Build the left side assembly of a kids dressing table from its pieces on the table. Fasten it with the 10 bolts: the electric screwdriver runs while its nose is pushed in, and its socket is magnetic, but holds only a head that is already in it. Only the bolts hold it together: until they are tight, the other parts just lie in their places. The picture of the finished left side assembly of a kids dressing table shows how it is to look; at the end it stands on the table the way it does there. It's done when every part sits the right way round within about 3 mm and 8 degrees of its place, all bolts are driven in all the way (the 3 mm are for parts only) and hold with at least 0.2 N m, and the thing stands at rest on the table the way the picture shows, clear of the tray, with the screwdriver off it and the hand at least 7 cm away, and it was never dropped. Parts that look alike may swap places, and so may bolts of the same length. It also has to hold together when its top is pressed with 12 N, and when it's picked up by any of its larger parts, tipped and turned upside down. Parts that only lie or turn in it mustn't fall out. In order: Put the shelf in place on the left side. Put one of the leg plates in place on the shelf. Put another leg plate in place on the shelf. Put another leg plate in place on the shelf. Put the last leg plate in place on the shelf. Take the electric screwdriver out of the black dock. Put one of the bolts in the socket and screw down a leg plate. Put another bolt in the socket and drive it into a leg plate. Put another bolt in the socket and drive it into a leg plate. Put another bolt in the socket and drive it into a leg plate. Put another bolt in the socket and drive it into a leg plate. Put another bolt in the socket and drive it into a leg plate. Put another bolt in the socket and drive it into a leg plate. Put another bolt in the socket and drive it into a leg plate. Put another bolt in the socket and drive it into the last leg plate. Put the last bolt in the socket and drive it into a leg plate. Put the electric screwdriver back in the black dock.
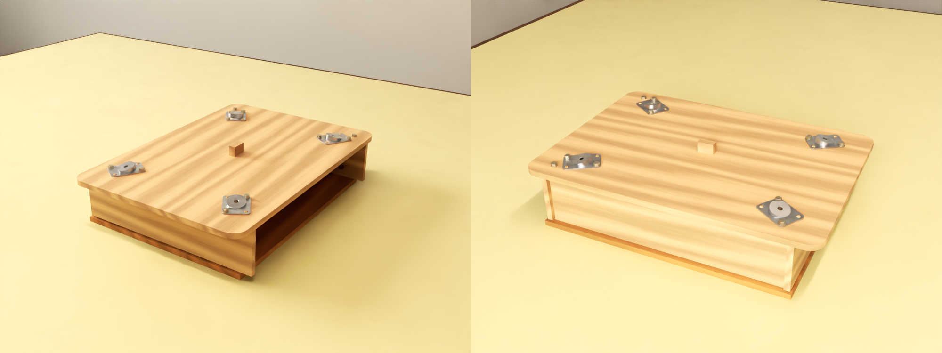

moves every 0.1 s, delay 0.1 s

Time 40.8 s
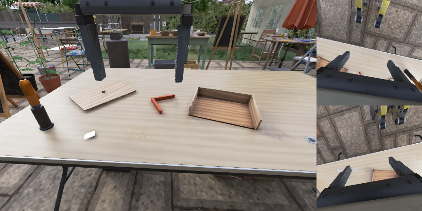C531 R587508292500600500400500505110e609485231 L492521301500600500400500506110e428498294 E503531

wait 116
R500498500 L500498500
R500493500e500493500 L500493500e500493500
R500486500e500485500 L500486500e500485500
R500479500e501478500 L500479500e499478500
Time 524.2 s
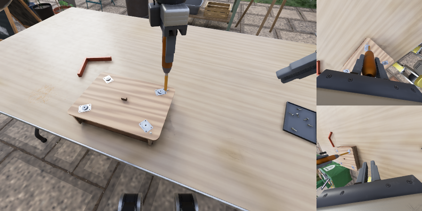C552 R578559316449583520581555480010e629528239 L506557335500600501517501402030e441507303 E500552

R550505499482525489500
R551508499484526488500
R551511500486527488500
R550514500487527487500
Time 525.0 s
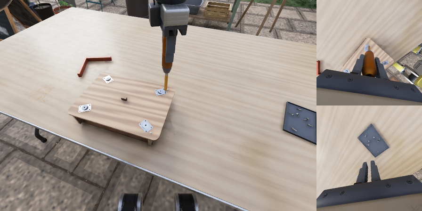C552 R623570315494600504541506409010e629529242 L506557335500600501517501402030e441507303 E500552

R519528500496510495500
R510529500498506497500
R505529500
R501529500
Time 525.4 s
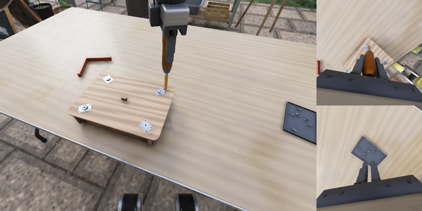C552 R628581315499600500531500405010e629531243 L506557335500600501517501402030e441507303 E500552

R500529500
R500529500
R500529501
R500525500
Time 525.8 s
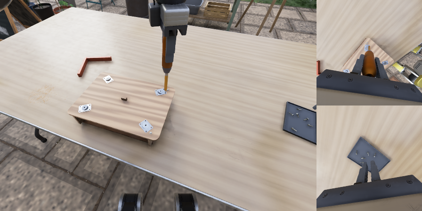C552 R629594315499600500531500405010e629532243 L506557335500600501517501402030e441507303 E500552

R500520500
R500513500
hold
hold
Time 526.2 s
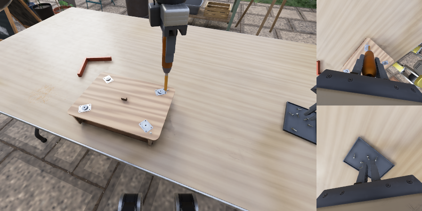C552 R629602315500600500531500405010e628534244 L506557335500600501517501402030e441507303 E500552

hold
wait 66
R501501500
R502506501500501500500 L500501500
R502511501 L501502501
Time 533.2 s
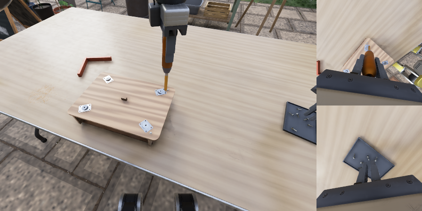C552 R629602315500600500531500405010e629534244 L506557335500600501517501402030e441507303 E500552

R501512501 L501502501
R501510500 L500501500
R501508500 L501501501
R500507500 L501500502
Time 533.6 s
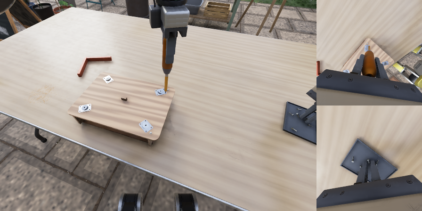C552 R629607316500600500530500405010e628536246 L506558335500600500517500402030e442508303 E500552

L499499501
R500504500500500500496 L498499499
L499500498
R500503500499500499497 L502499498
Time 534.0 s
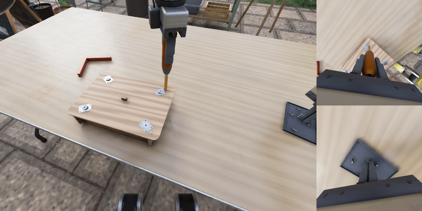C552 R629608316499600501530501405003e628536246 L506558335501600500517500402030e441508303 E500552

L503499499
R500502500500500500500 L503499502
L501500503
L498500502
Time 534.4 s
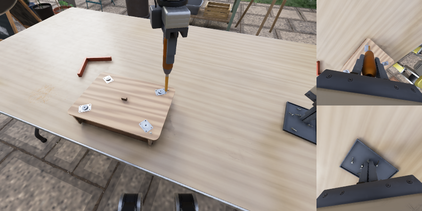C552 R629608316500600500530500405002e628536246 L507558335500600500517501402030e442507303 E500552

L497500500
L499499498
L501499498
L503499499
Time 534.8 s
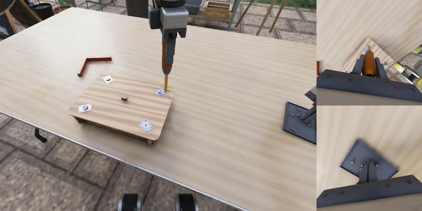C552 R629608316500600500530500405002e628536246 L506558335501600501517501402030e441508304 E500552

L503500501
L501500503
L499500502
L498499500
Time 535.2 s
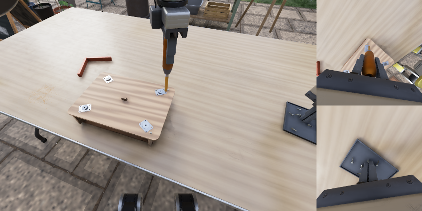C552 R629608316500600500530500405002e628536246 L507559335500600500517500401030e442508304 E500552

L500500499
hold
L501501500
hold
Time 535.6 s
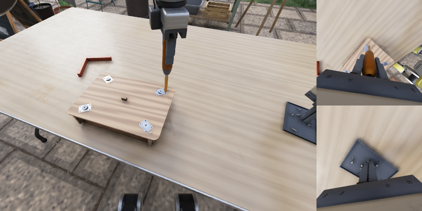C552 R629608316500600500530500405002e628536246 L506559335500600500517500402030e441508304 E500552

hold
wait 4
L500502500
L500505500
L500507500
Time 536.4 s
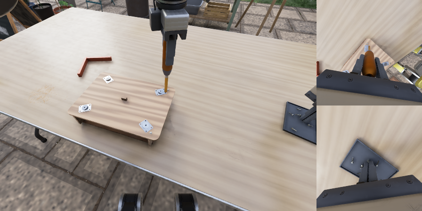C552 R629608316500600500530500405002e628536246 L506560335500600501517501401030e441508304 E500552

L500507501
L500506501
hold
hold
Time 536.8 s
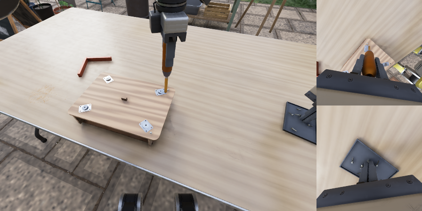C552 R629608316500600500530500405002e628536246 L506561335500600500517500402030e441509304 E500552

hold
L501505500
L501507500
L500507501
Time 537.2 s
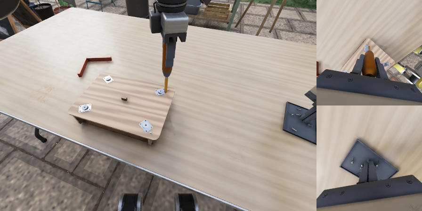C552 R630608316500600500530500405002e628536246 L506561335500600501517501402030e441509304 E500552

L500507501
hold
L500508501
R499497500
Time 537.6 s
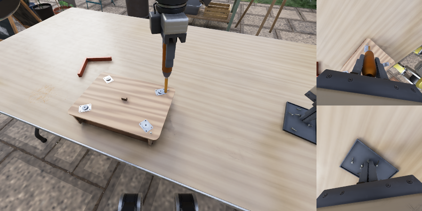C552 R629608316500600500530500405002e628536246 L506561335500600501517501402030e441509304 E500552

R499487500
R493476501501496502500
R479472502504488505500
R466472501506481508500
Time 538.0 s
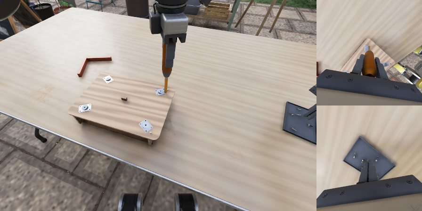C552 R627601316498600502535502406002e628535245 L506561335500600500517500402030e441509304 E500552

R459472502507478510500
R455473502507477511500 L500508500
R455474502507476511500
R455477501508475511500
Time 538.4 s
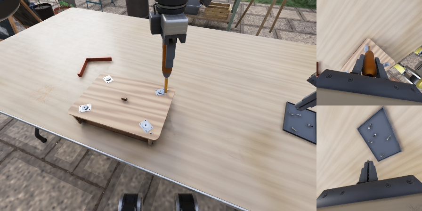C552 R608589317482598509562519424002e629531241 L506561335500600501517501402030e441509304 E500552

R453481501511474511500
R451486502513475510500
R450492502514475510500
R449496502516475510500 L500508501
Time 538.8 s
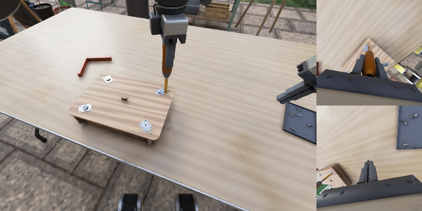C552 R587581317463592515581540458002e629530240 L506562335500600501517501402030e441509304 E500552

R450498502517476509500
R450499502518477509500
R451499502519478509500
R451499502520479508500
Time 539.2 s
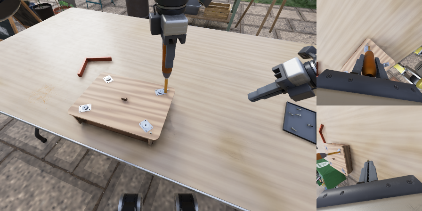C552 R565580318444580521582557502002e629532242 L506562335500600501517501402030e441509304 E500552

R451498502522480507500 L500508501
R451498501523480507500
R451499501523481507500e495513516
R451500501524483507500
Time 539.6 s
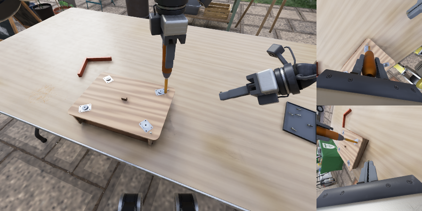C552 R543579318429565526569557546002e628538247 L506562335500600500517500402030e441509304 E500552

R452501502526484506500 L500508500
R452505501526485506500
R452508502527487506500
R453509502528489505500 L500508501
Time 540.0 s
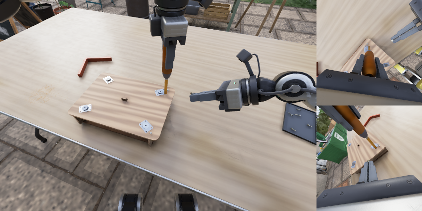C552 R522580319417547529549537579002e624547256 L506562335500600501517501402030e441510304 E500552

R454509501527489505500
R460510501523491505500
R470511501517494503500e482522512
R480511501511496502500
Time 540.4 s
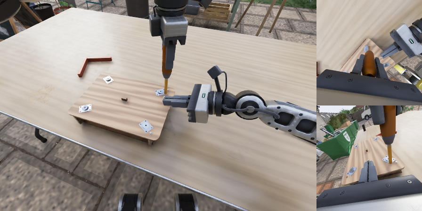C552 R503584319409529531534507594002e614562263 L506562335500600501518501402030e441510304 E500552

R489512502506498501500
R494514502502499500500
R495513501
R497510501
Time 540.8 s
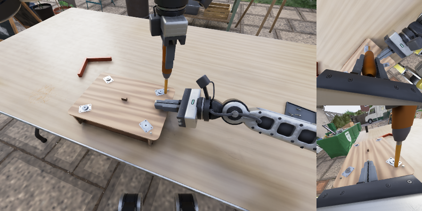C552 R497590319408526530531499595002e609568265 L506562335500600501517501402030e441510304 E500552

R499505501
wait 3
L500509501
L500508501
hold
L501506501
L501503501
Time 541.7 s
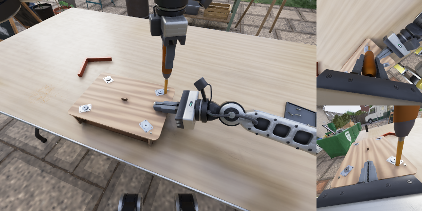C552 R497591319408525530531499595002e609569265 L506562335500600501517501402030e441510304 E500552

L501500500
L500497500
L500496500
L500494501
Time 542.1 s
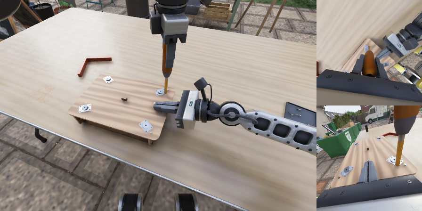C552 R497591319408525530531500595002e609569265 L506561335500600501517501402030e441509304 E500552

R501496501500500501500 L500484500
R501490501501500503500 L500475499
R500490499502500507500 L496476491
R500496499503500510500 L490480481
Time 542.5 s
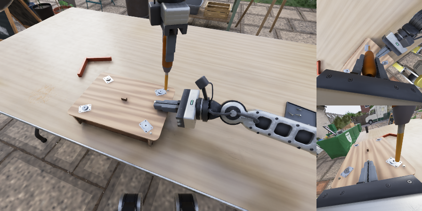C552 R497589319408523530531500595002e609569264 L506555335500600501517501402030e441506303 E500552

R500499500503500509500 L485486472
L482493466
L485499472
L490503482
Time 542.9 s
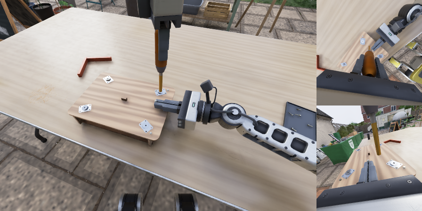C552 R497588319406512531531500595002e605577257 L499549322500600501517501401030e430502300 E500552

L496503491
hold
hold
hold
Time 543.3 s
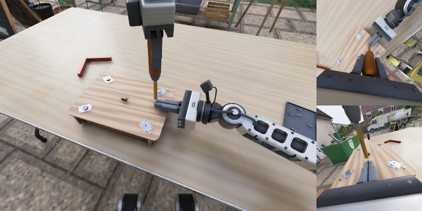C552 R497588319406512531531500595002e605577257 L498550318500600501517501402030e428502300 E500552

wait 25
L500500500
L500504500
L500507501
L500506501
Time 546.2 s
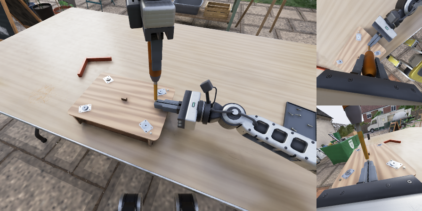C552 R497588319406512531531500595002e605577257 L498552319500600501517501402030e428503300 E500552

L500504500
L500502501
L500501502
L499500501
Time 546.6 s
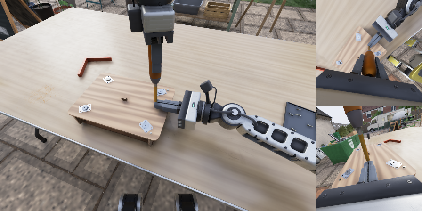C552 R497588319406513531531500595002e605577257 L498553319500600500517500402030e428504300 E500552

L498500499
L499500498
R500498500 L501500498
L503501500
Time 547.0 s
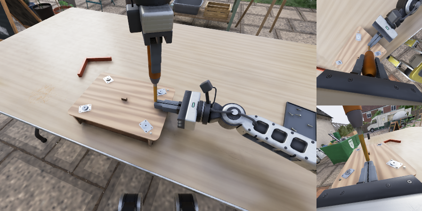C552 R497588319406513530531500595002e605577257 L498553319501600501517501402030e428504300 E500552

L503501502
L500501502
L498501502
L498501500
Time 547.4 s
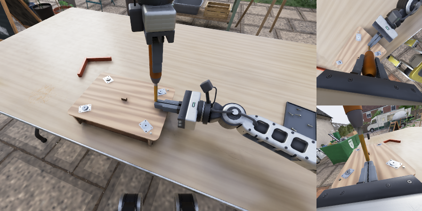C552 R498588319406513531531500595002e605577257 L498553319500600500517500401030e429504301 E500552

L499501498
L501501497
L502501499
L502501501
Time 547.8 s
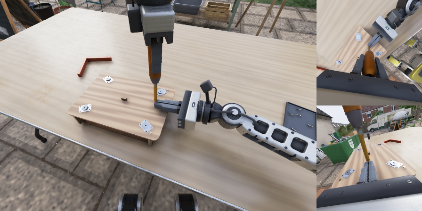C552 R497588319406513530531500595002e605577257 L498553318500600501517501402030e428504300 E500552

L501501503
L499501502
L498501500
L499501499
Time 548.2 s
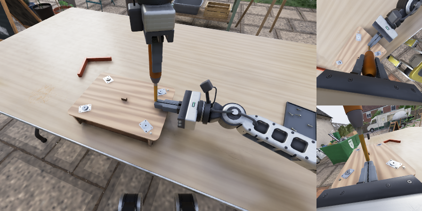C552 R497588319406513531531500595002e605577257 L498553319500600500517500401030e429504301 E500552

L500502499
L501504500
L501506500
L500507500
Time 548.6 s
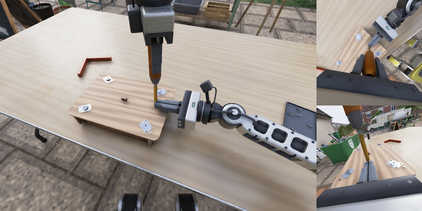C552 R497588319406513531531500595002e605577257 L498553319500600500517500402030e428504300 E500552

L500507500
L500506500
R500496500501500501500 L500504500
L500500500
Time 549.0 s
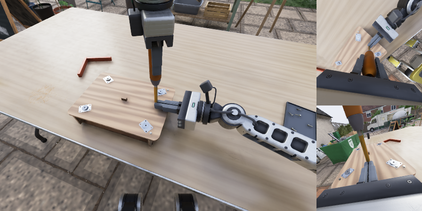C552 R498588319406513531531500595002e606577258 L498555319500600501517500402030e428505301 E500552

L500496500
R499498499
hold
hold
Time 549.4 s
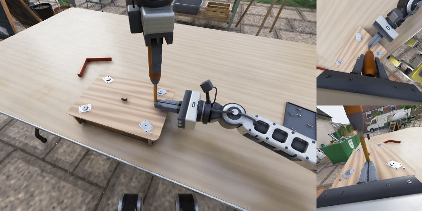C552 R497588319406512531531500595001e606577257 L498553319500600500517500402030e428504301 E500552

hold
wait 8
R500500500500500500514
R500500500500500500511
hold
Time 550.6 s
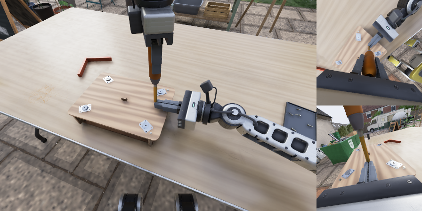C552 R497588319406513531531500595015e606577257 L498554319500600500517500402030e428504301 E500552

hold
R501498500
R503488498
R506477497500500500507
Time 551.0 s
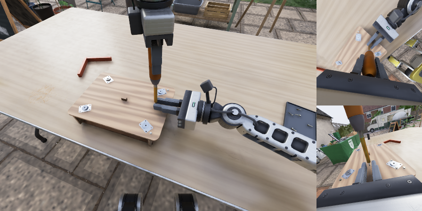C552 R498587319406512531531500595015e606577257 L498554319500600501517501402030e428504301 E500552

R509465497
R513458497500500499500e522463510 L499498498
R521459497499500496500 L495496492
R529465498498500493500 L491495485
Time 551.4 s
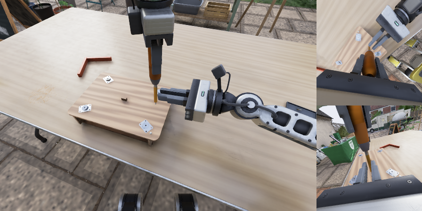C552 R502573318406513531531499595012e613565261 L498554318500600500517500402030e428504300 E500552

R537474500497499489503 L486496476
R543482501497499486500 L483499472
R547487501497499485496 L487504478
R549490502496499485495 L493508487
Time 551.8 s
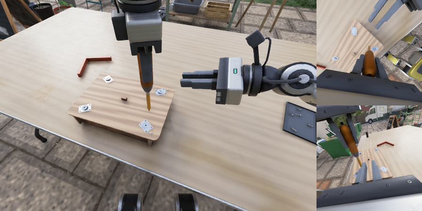C552 R518561318409529530531498595015e623547256 L492553309500600501517501402030e421503298 E500552

R551494503496499484500 L497510495
R552497502496499483500 L499510499
R552500502495499483500 L500506500
R553503502495499483500 L500501500
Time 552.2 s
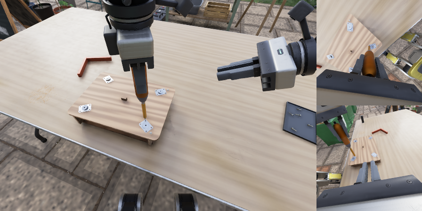C552 R540557318419552527529497596010e628536246 L490557306500600501517501402030e418505298 E500552

R553505502496499483500
R553504503496499483500
R554504503495499483500
R554503502495499483500
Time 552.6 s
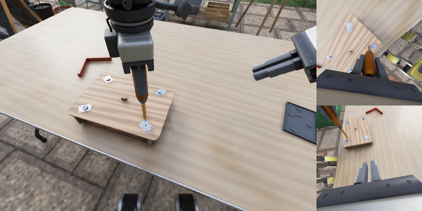C552 R563558319434572522528496596010e629531243 L490557306500600501517500402030e418505298 E500552

R554503501495498483500
R554504502495498483500
R554506503495498483500
R553508502495498483500
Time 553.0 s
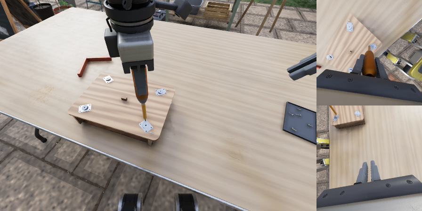C552 R586559320454588515525496597010e629531244 L490557306500600501517501402030e418505298 E500552

R553512502495499483500
R552516502495499483500
R552518502494498483500
R550519502494498484500
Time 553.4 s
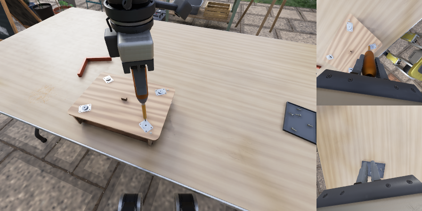C552 R610564321477597508523497597010e628532247 L490557306500600501517501402030e418505298 E500552

R541522502496498487500e499501505
R530525502497498490500
R520527501498499493500
R511529501499500496500
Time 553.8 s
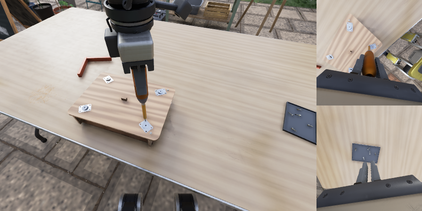C552 R628573321496600502521499598010e627534250 L490557306500600501517501402030e418505298 E500552

R505528500
R502528500
R500528500
R500528500
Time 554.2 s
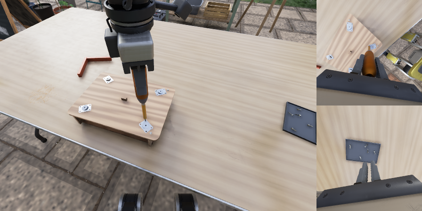C552 R631585321500600501521500598010e627535249 L490557306500600501517501402030e418505298 E500552

R500528500
R500528500
R500523500
R500516500
